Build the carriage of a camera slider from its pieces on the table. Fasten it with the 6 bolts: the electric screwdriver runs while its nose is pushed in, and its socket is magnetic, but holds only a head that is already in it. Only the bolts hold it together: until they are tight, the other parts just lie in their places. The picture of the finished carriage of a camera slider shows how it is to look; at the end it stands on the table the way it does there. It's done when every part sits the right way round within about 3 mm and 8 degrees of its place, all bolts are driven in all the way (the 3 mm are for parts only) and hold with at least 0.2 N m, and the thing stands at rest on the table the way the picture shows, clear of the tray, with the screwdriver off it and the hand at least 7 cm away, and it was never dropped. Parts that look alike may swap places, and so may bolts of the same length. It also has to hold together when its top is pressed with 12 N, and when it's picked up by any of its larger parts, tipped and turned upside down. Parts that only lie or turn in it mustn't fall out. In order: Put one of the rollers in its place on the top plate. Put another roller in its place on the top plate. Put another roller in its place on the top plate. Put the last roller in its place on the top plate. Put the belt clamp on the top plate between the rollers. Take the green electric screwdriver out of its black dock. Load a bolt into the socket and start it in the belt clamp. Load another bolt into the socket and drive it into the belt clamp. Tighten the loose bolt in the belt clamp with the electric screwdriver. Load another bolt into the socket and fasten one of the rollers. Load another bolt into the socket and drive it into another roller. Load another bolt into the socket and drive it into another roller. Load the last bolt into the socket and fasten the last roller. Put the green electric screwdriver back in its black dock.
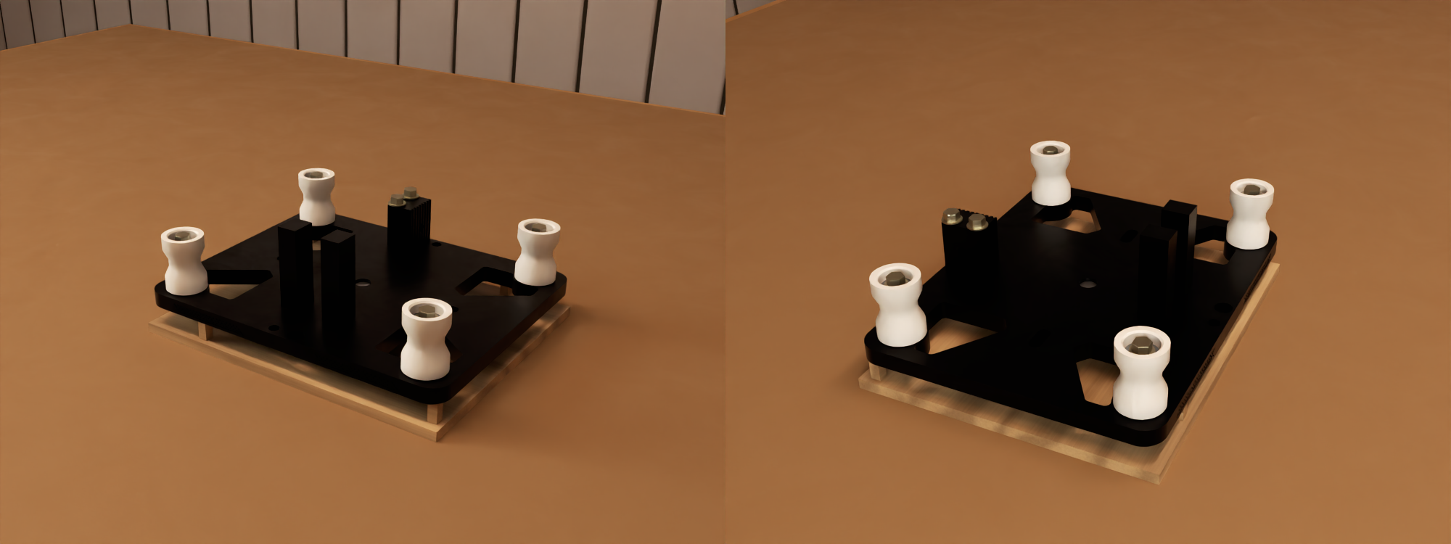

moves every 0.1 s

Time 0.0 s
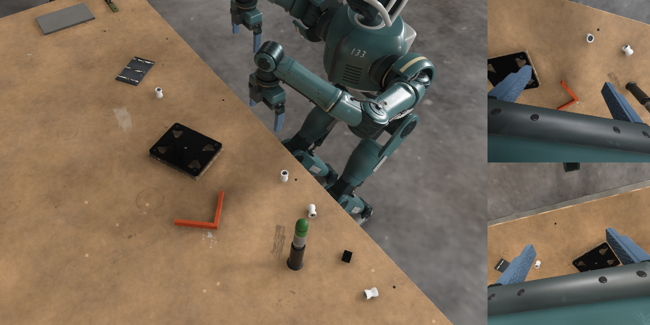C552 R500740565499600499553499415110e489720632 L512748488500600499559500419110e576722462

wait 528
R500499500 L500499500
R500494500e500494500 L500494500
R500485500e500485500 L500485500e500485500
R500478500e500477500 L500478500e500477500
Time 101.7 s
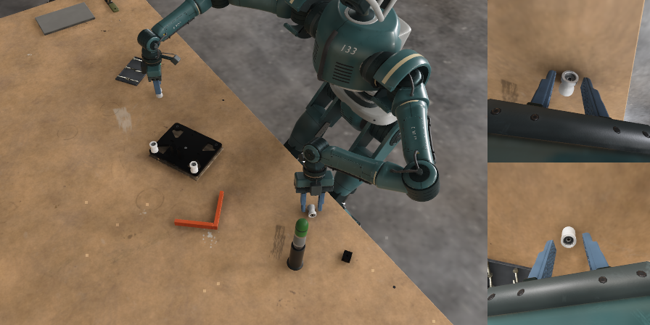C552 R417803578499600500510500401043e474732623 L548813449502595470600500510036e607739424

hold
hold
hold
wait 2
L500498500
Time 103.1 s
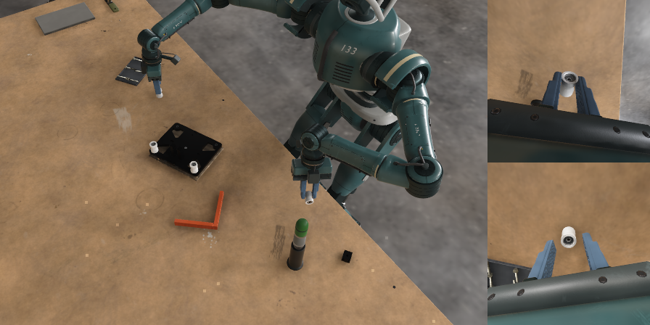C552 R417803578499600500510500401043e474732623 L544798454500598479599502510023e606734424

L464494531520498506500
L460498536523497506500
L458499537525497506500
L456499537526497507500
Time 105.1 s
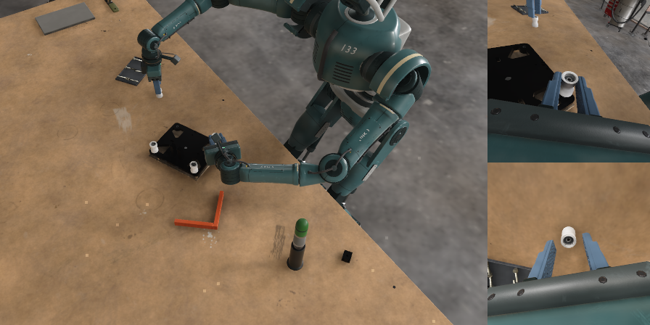C552 R417803578499600500510500401043e474732623 L472797514475530592596497527023e561770458

L501507500
hold
hold
L500500499
hold
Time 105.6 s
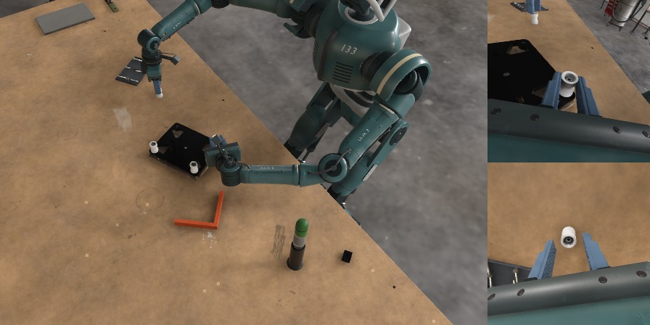C552 R417803578499600500510500401043e474732623 L472799514475530592596497527023e561770458

hold
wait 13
L499501500
L499502500
L500502501
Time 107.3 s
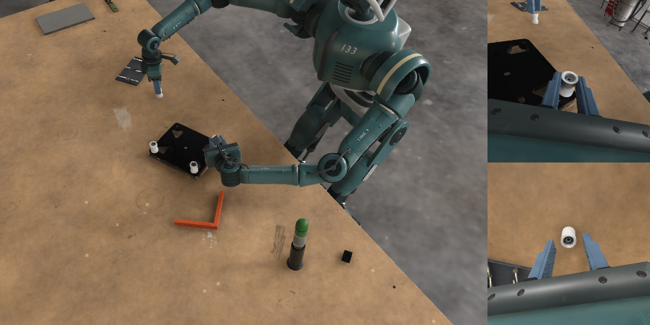C552 R417803578499600500510500401043e474732623 L472800514475530592596497527023e561770459

L500503500
L500503500
L500503500
hold
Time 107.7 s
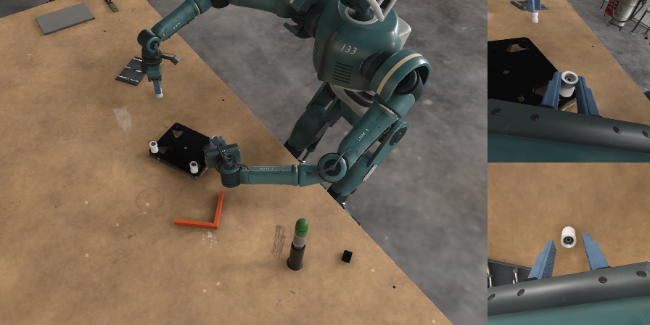C552 R418803578499600500510500401043e474732623 L472801514475530592596497527023e560771459

hold
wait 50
L500501500500500500514
R500502500 L500501500500500500513
R500505500
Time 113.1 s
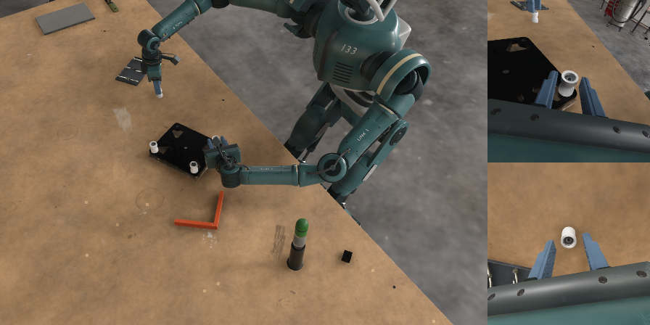C552 R417804578499600500510500401043e474732623 L472801514475530592596497527037e560771459

R500509501
R500513501
R500514500 L500497500
R500513500 L500492500
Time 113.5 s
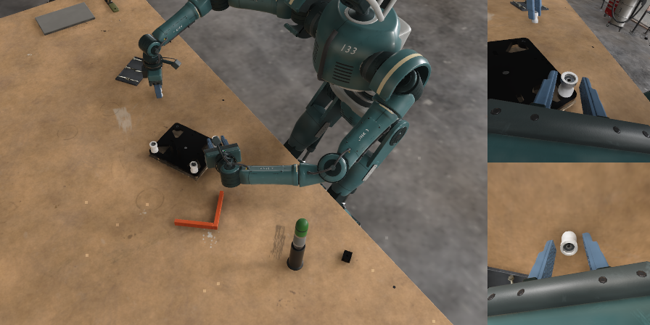C552 R417809578499600500510500401043e474734622 L472800514475530592596497527036e561771459

R499509500 L500485500
R500506500500500500472 L500478500
R500503499 L501471501
L502467500499500500500
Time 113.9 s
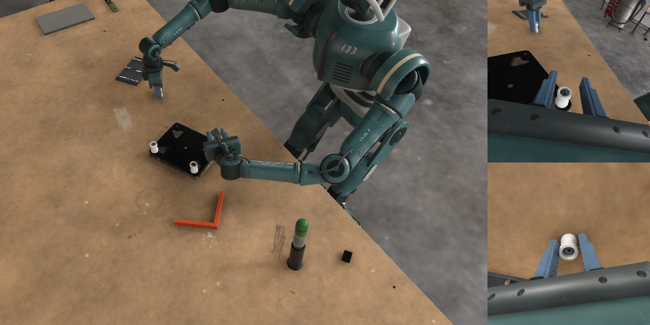C552 R417811578499600500510500401027e474735621 L472790514475530592596497527036e561768456

L504468497
L508472493497501500506
L514480485495501501500
R500499500 L520488477492502501500
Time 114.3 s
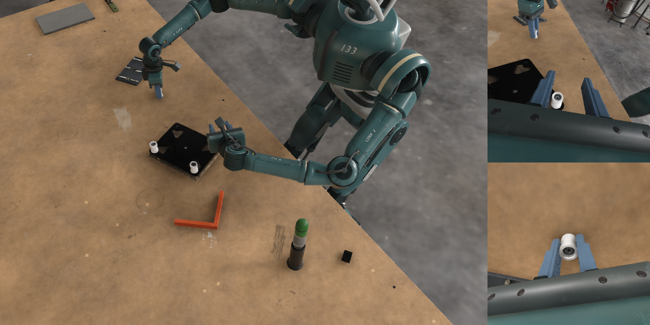C552 R417811578499600500510500401024e474735621 L476779510475536590596499527042e564763449

R500496500 L527497469489502502500e523484473
R500492500 L532501465486503502500
R500486500 L536505462485504502500
R500481499 L537507461485505502500
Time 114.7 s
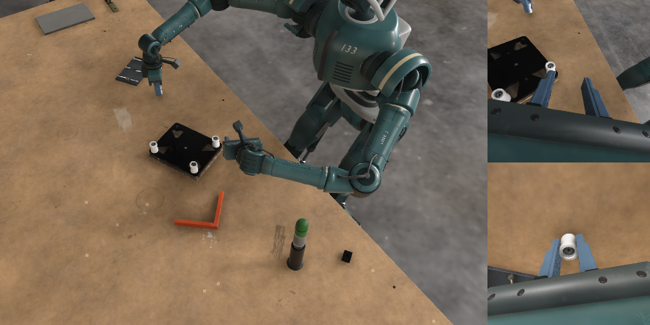C552 R417807578499600500510500401024e474733622 L490780494478553582597508522042e576756437

R500476498 L538508459485505502500
R502473495 L538508458485505502500
R506475488 L538507459485505501500
R510479481 L538507459485505501500
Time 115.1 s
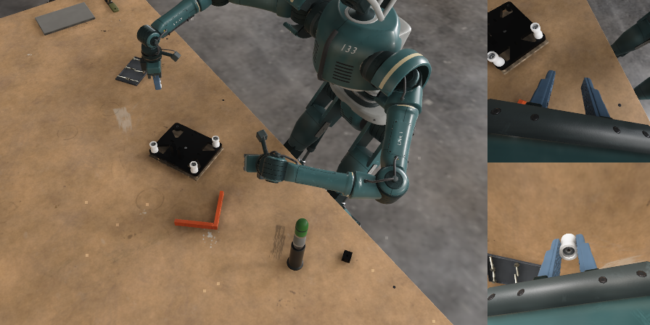C552 R419796574499600500510500401024e474730623 L507783477481569570598514513042e591751429

R514486471500501500500e497491492 L538507458486506501500
R518492464 L538506457486506501500
R520497458500501500500 L538505458485506500500
R522499456 L538504458485506500500
